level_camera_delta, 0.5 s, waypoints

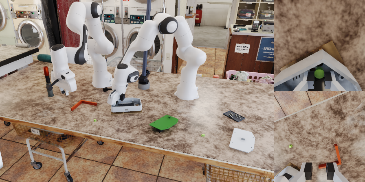R -440 609 1232, 0 100 0, -79 0 61, 22. L -150 759 1374, -21 97 8, 40 1 92, 15. Camera 808, 0 44 90, 100 0 0

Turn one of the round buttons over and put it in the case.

R500500500 L496509501500499501495
